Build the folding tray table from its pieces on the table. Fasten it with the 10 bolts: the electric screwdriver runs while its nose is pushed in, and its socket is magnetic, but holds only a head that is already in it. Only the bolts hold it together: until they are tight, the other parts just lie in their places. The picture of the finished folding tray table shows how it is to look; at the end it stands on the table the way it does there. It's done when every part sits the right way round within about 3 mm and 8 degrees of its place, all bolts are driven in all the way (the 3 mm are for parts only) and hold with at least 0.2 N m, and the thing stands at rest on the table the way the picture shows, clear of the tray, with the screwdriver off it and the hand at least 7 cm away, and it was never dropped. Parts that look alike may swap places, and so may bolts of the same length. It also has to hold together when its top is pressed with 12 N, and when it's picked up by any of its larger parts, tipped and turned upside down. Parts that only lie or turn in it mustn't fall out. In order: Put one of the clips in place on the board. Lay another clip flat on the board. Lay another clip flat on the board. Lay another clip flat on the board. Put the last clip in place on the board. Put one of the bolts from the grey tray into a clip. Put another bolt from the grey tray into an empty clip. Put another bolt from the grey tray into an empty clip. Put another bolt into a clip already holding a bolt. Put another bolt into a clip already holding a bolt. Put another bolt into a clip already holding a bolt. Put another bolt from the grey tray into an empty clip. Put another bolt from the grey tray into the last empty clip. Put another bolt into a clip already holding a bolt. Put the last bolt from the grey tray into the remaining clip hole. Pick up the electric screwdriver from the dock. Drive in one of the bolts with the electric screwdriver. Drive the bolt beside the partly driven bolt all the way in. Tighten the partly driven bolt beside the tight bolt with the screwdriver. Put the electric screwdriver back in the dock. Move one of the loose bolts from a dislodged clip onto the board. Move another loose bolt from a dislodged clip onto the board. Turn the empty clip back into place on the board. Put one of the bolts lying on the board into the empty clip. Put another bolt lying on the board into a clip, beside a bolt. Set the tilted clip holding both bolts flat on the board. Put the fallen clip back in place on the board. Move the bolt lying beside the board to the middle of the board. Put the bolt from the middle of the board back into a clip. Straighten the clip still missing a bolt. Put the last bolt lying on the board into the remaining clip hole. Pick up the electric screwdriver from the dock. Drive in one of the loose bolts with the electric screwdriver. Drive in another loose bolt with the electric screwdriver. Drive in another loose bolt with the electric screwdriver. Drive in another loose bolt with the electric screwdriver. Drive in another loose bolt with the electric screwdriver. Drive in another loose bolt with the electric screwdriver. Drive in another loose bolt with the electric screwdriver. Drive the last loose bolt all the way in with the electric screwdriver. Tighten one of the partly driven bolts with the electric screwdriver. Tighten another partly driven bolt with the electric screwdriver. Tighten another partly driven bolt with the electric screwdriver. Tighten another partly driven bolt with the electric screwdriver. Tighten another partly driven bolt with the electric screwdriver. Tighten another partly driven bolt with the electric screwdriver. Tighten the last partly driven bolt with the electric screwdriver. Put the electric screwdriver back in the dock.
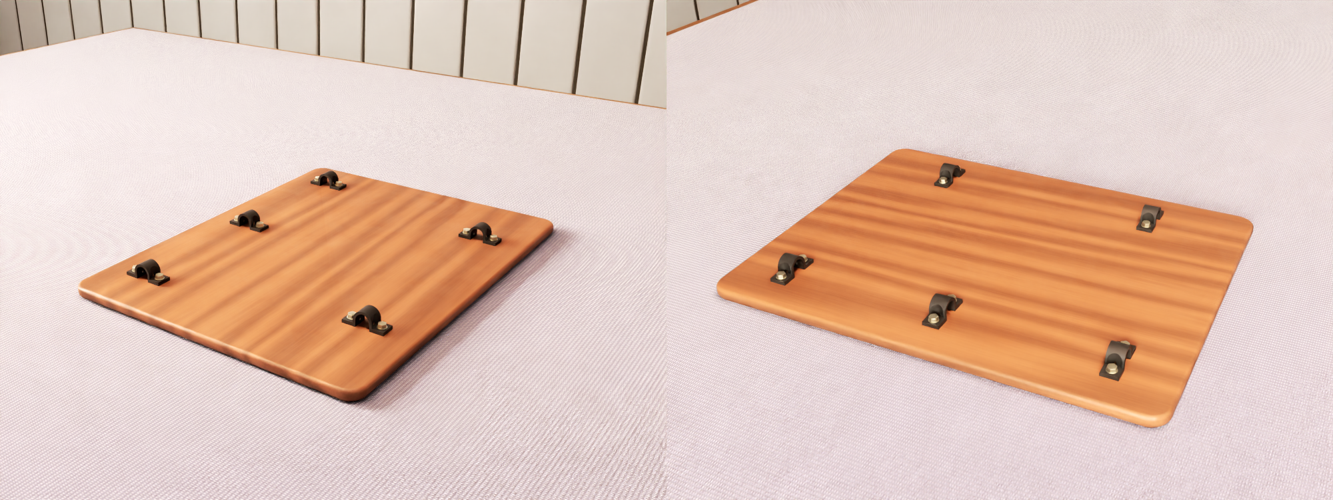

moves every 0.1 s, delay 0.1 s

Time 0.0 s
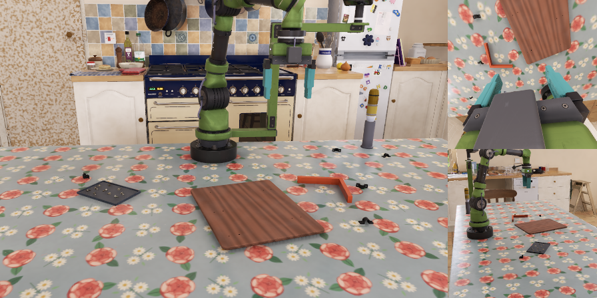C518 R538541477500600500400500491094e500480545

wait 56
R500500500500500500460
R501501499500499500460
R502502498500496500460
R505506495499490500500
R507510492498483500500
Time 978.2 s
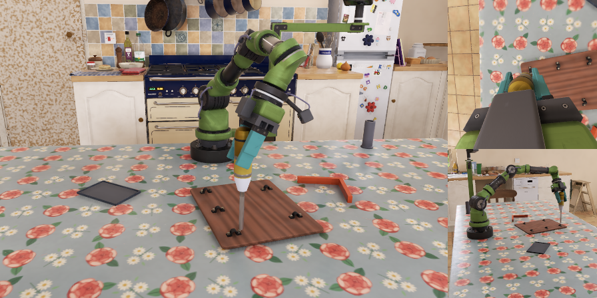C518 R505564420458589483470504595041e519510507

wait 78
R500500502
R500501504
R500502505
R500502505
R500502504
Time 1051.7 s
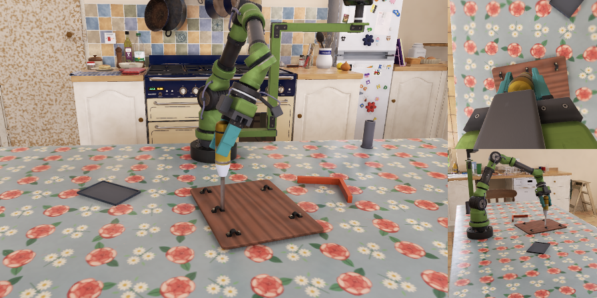C518 R495568450458589483470504595041e515488533

hold
hold
hold
hold
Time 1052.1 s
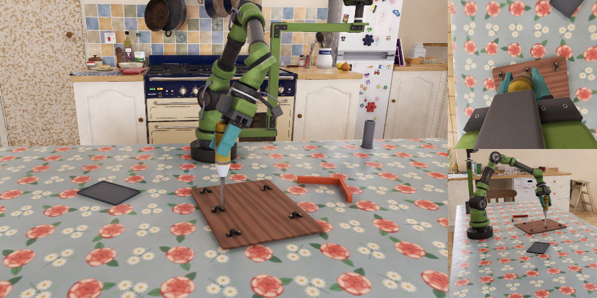C518 R495568450458589483470504595041e515488533

hold
hold
hold
hold
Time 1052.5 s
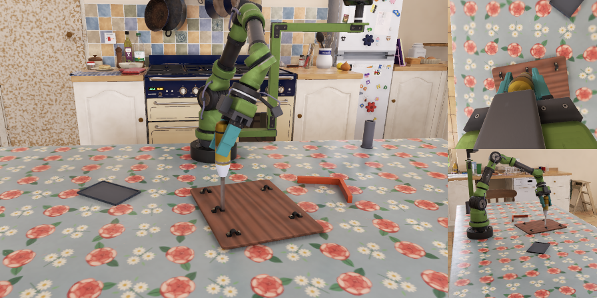C518 R495568450458589483470504595041e515488532

hold
R500502500
R500500500
R500499500
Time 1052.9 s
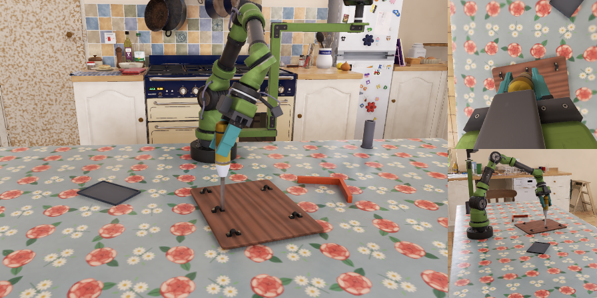C518 R495568450458589483470504595041e515488533

R500499500
hold
hold
hold
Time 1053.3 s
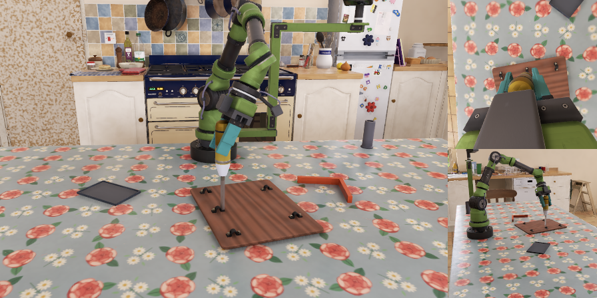C518 R495567450458589483470504595041e515488533

hold
hold
Re493498499
hold
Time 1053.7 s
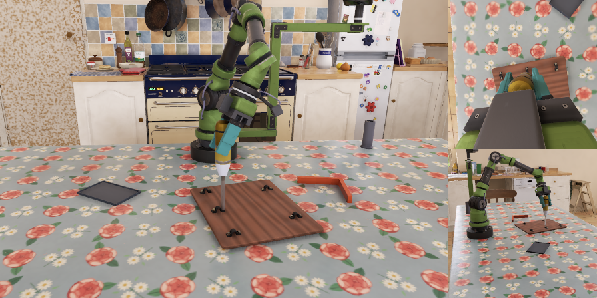C518 R495567450458589483470504595041e514488533

hold
hold
hold
hold
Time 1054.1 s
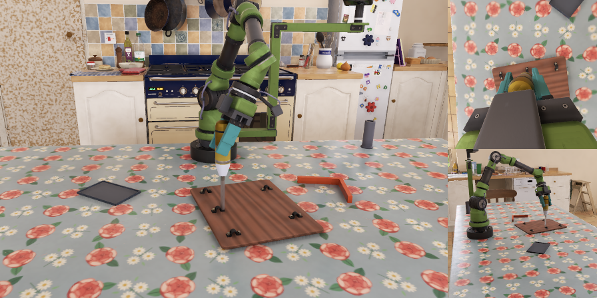C518 R495567450458589483470504595041e513488532

hold
hold
hold
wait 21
R501500498502500500500
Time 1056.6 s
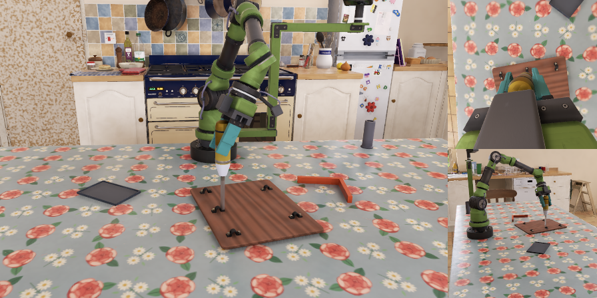C518 R495567450458589483470504595041e513488532

R503501492506500502500
R505503486510500504500
R506504482513500504500
R506505481514500505500
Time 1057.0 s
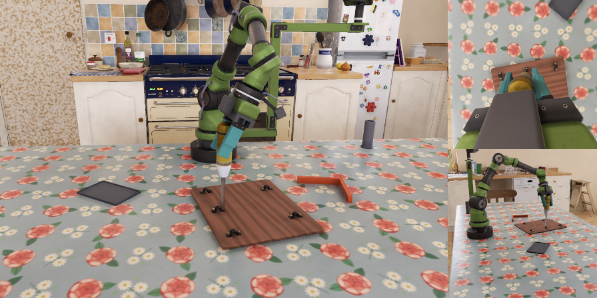C518 R496568446455589493470492595041e517495522

R506506481513500505500
R505506483512499504500
R504506485510499503500
R504506488507500503500
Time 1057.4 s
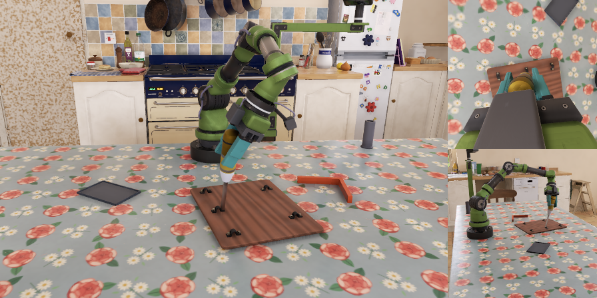C518 R498569439450586511471471591041e520510507

R503505491505500502500
R502502494503499501500
R501498497
R499493500498500500500
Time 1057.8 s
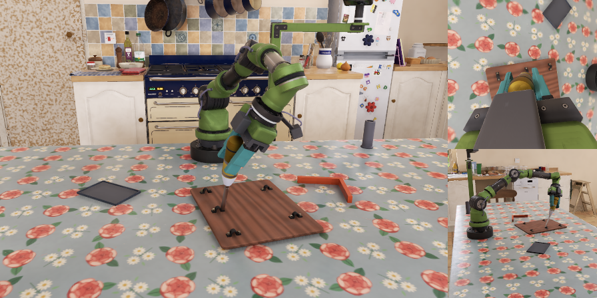C518 R499570436447583518471463588041e519518502

R497485504494500498500
R494480509491500497500
R490481512487500496500
R487486514484500495500
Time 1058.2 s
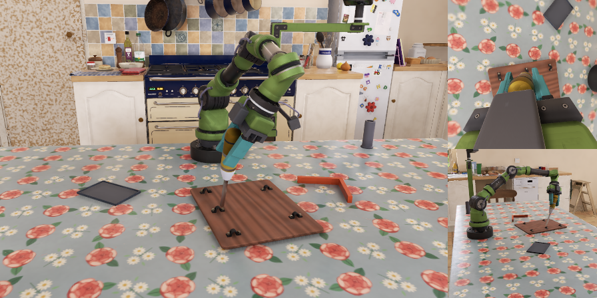C518 R498566438449585511471470591041e519509508

R484493514482500494500
R485498513484500494500
R488501510487500495500
R493502507492500497500
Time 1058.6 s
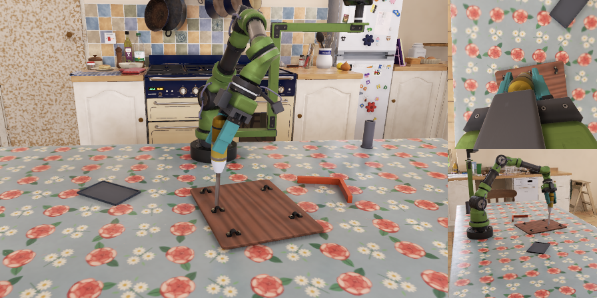C518 R492563443456589490469496595041e514492525

R497501504496500499500
hold
hold
hold
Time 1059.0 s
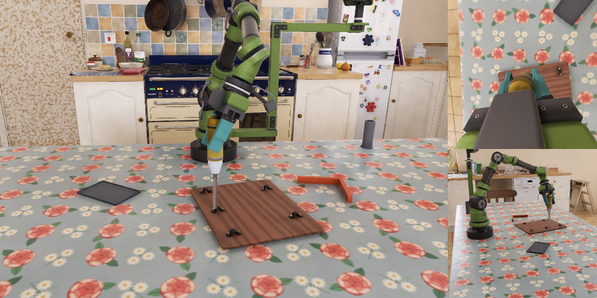C518 R490564445458589482469505595041e512489530

hold
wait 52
R499500500501500499500
R494501501502500496500
R490502502503500494500
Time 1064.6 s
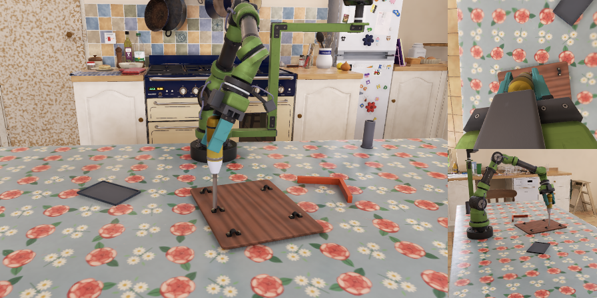C518 R490564445459590483469504595041e512489529

R489503502504500493500
R490503501504500494500
R492502501503500496500
R496502501
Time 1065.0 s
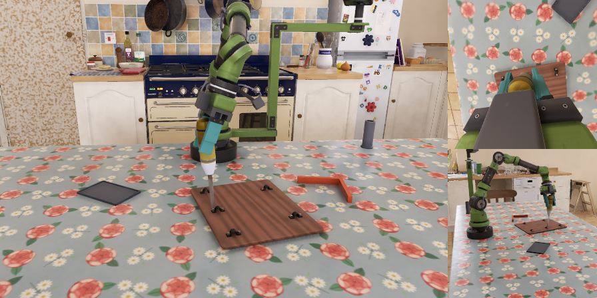C518 R485566446468594488470502595041e508489527

R499502500
R501502500
R501502500
R501502501
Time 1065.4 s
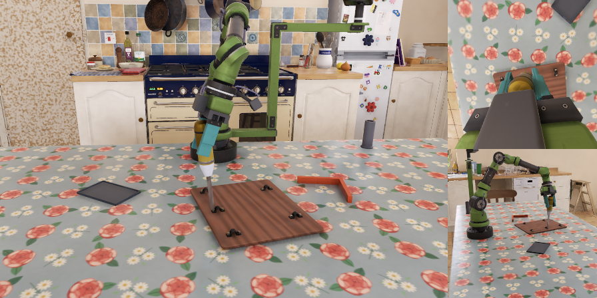C518 R485567446469594489470501595041e507489527

hold
R501501501
R503501502499500502500
R506501504497500504500
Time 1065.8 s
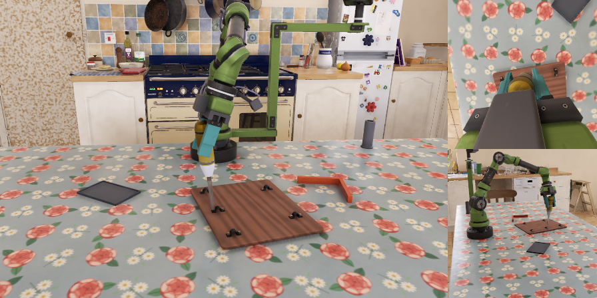C518 R485567447468594488470502595041e507489527

R508500505497500505500
R509500505497500506500
R509500505496500507500
R508499505497500505500
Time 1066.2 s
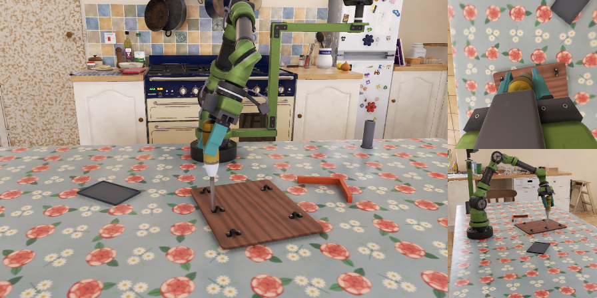C518 R489567449459590483469504595041e511488531

hold
R499500500500501499500
R499500499501500498500
hold
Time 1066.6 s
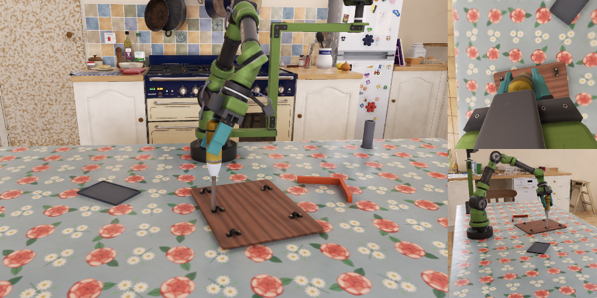C518 R489567449458589483470504595041e511487532

hold
hold
hold
hold
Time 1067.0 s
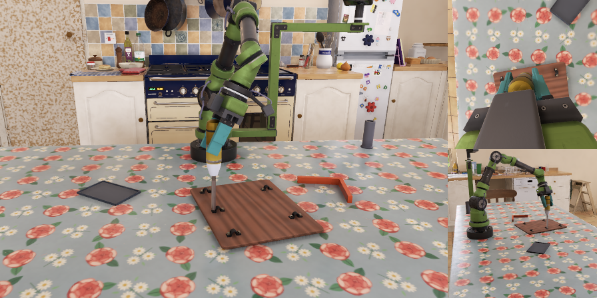C518 R489567449458589483469504595041e511487532

hold
R500501500
R500502500
R500503500
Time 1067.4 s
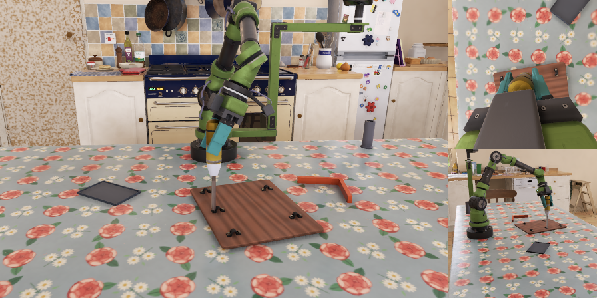C518 R489567449458589483469504595041e511487532

hold
hold
R500503501
R500504501
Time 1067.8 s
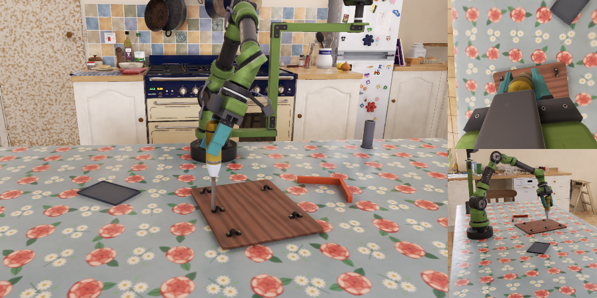C518 R489567449458589483469504595041e511487531

hold
R501504500
hold
hold
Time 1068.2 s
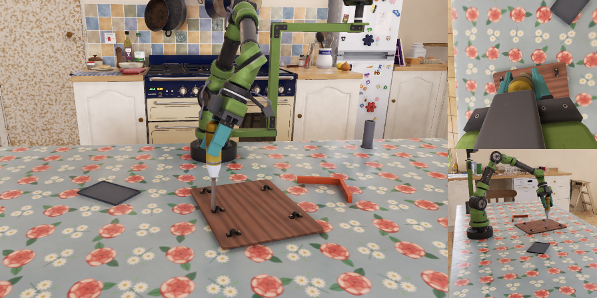C518 R489568449458589483469504595041e511488531

hold
hold
hold
hold
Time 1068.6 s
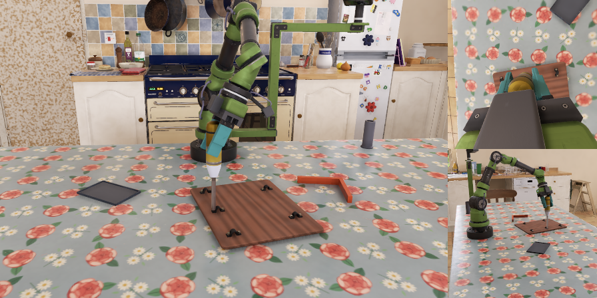C518 R489568449458589483469504595041e511488531

hold
hold
hold
hold
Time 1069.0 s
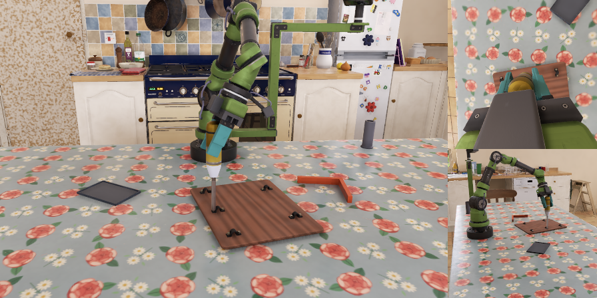C518 R489568449458589483469504595041e511488531

hold
hold
hold
hold
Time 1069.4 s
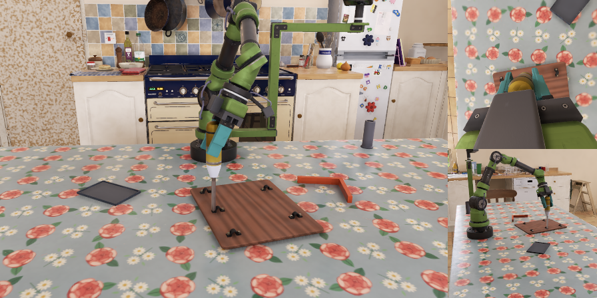C518 R489568449458589483469504595041e511488531

hold
hold
hold
hold
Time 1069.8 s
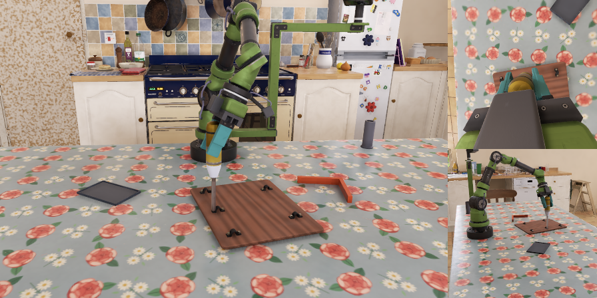C518 R489568449458589483469504595041e511488531

hold
hold
hold
R500500500
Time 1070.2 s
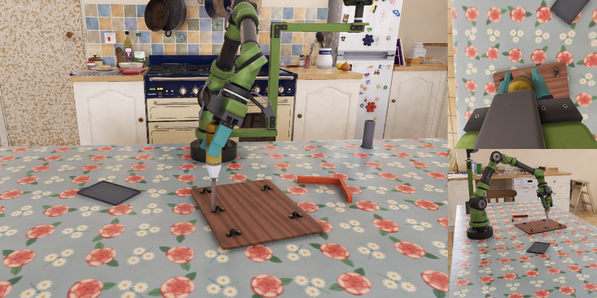C518 R489568449458589483469504595041e511488531

R500499500
R500499500
hold
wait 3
Re494498499
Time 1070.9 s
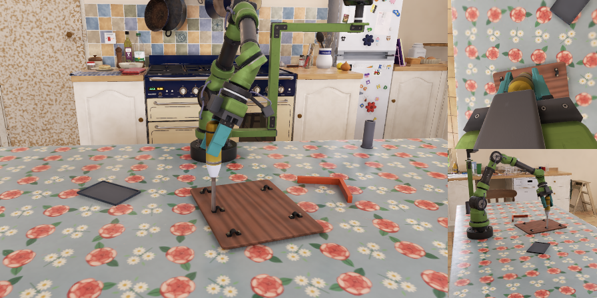C518 R489567449458589483469504595041e511488531

hold
hold
hold
hold
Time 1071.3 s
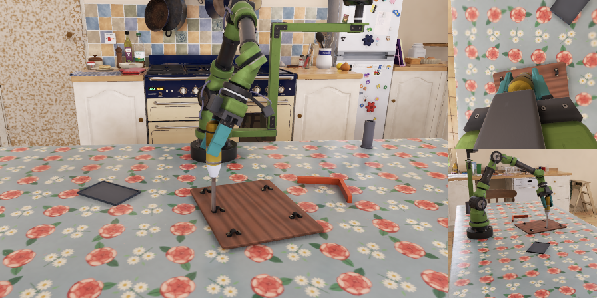C518 R489567449458589483469504595041e510487531

hold
hold
hold
hold
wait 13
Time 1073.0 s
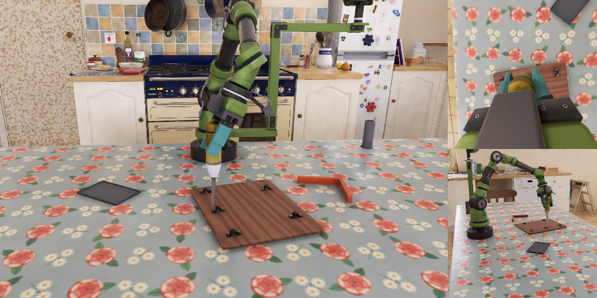C518 R489567449458589483469504595041e510487531

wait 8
R500500502498500499500
R498501508494500498500
R496502513490500496500
R494503517487500495500
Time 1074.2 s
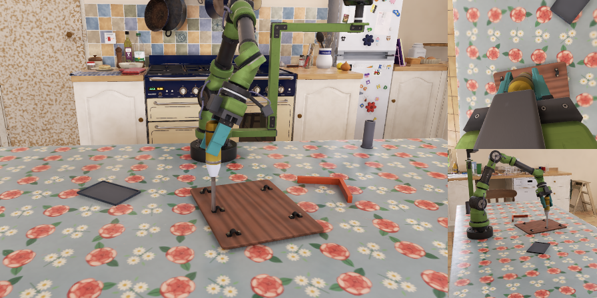C518 R489568451460589477469511595041e507484537

R493503519486501495500
R493504519486501495500
R494505518488500495500
R495505515490500496500
